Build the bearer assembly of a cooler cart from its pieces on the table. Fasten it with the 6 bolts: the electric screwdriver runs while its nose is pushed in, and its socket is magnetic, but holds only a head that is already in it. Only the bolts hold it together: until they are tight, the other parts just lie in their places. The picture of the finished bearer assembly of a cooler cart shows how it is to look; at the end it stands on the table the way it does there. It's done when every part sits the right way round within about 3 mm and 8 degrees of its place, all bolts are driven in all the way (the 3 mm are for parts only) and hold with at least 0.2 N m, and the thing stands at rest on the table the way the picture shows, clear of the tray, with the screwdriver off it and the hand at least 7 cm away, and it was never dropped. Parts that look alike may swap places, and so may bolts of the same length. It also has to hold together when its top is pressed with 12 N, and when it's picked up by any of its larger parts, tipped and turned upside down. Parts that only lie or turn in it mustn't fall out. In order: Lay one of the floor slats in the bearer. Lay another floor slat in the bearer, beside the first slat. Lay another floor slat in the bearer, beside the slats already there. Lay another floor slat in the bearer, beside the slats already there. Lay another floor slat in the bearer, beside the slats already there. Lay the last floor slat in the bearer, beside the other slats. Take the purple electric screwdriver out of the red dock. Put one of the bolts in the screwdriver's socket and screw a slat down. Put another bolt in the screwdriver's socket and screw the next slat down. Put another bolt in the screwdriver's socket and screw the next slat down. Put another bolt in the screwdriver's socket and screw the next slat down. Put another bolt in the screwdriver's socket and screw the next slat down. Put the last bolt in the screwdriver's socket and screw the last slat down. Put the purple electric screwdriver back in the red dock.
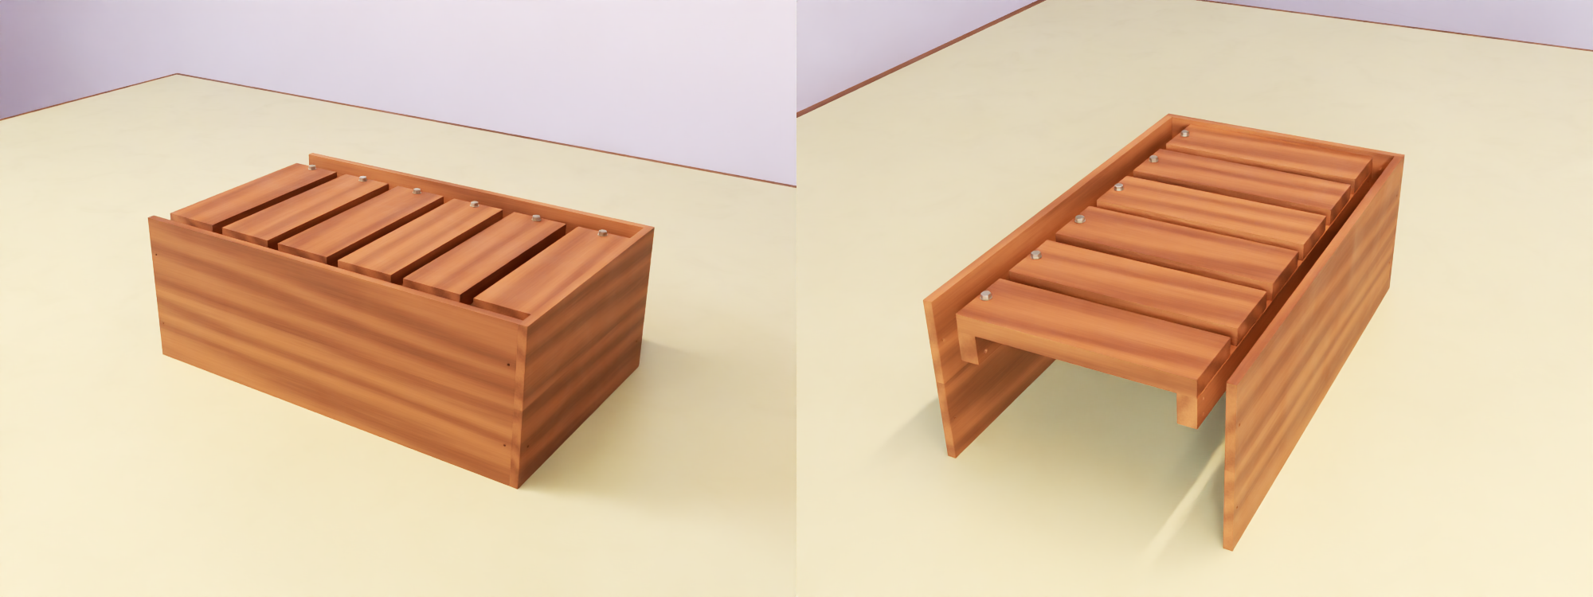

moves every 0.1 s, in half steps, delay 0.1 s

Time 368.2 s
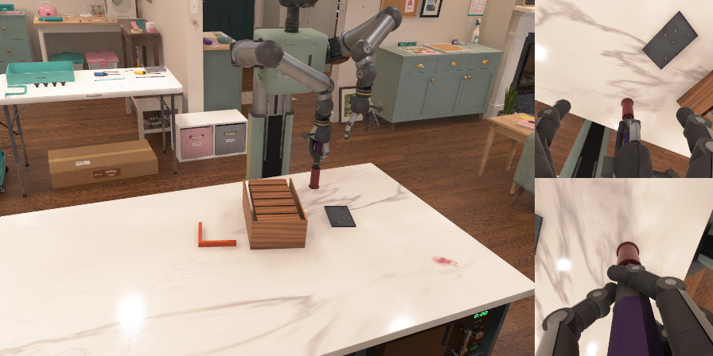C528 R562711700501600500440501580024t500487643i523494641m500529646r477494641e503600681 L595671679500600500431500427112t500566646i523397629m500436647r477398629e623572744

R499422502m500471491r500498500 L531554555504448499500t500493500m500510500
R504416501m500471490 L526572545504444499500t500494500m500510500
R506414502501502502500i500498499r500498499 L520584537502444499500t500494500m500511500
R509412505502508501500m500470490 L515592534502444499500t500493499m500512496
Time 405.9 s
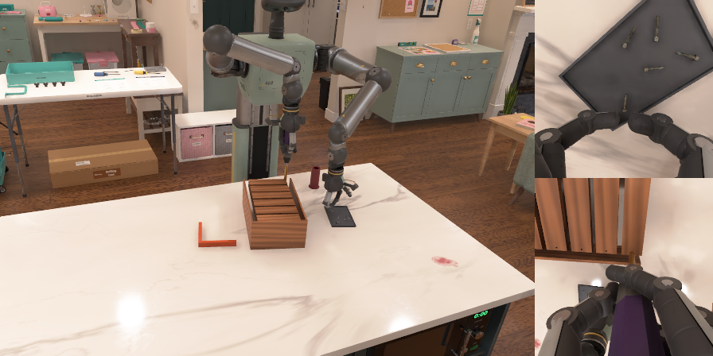C528 R527685656502600496473504596023t500489644i523492641m500530646r477492641e460583641 L575740649504600504440506420008t500513629i523398629m500488630r477397629e609621690

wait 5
R499502502
R499506502
R499506502
R499506502
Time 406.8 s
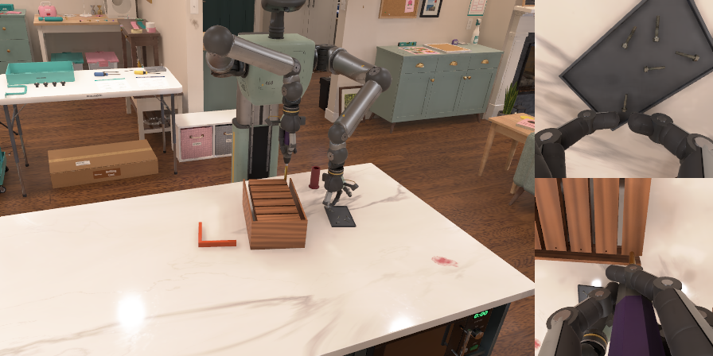C528 R527685656502600496473504596023t500489644i523492641m500530646r477492641e461583641 L575740649504600504440506420008t500513629i523398629m500488630r477397629e609621690

R499506502r500500501
R499506502
R499506504r500499500
R499508504r500499499
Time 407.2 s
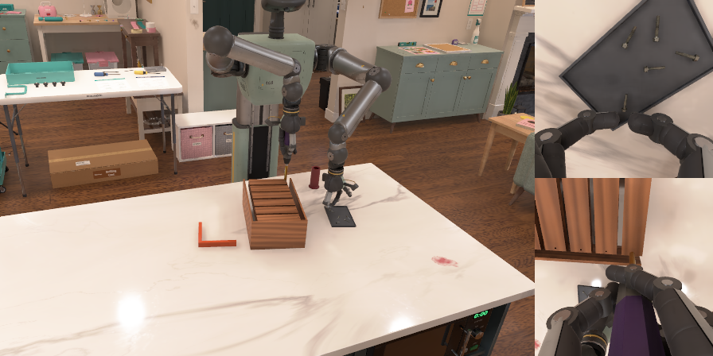C528 R527686655502600496473504596023t500489644i523492641m500530646r477492642e461584641 L575740649504600504440506420008t500513629i523398629m500488630r477397629e609621690

Ri500501500
R498506501
R498508501i500499500
hold
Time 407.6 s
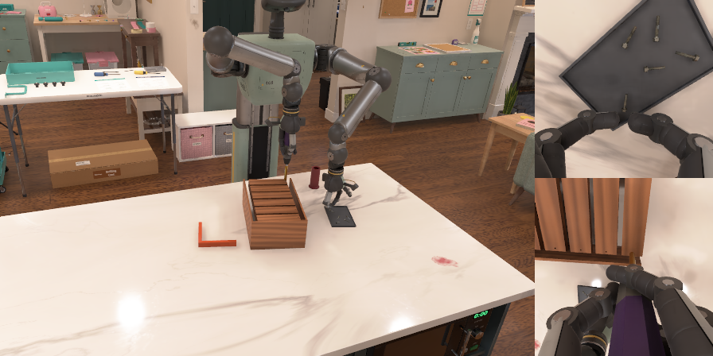C528 R527686655502600496473504596023t500489644i523492641m500530646r477492641e461584641 L575740649504600504440506420008t500513629i523398629m500488630r477397629e609621690

R499508504
hold
hold
R498508501
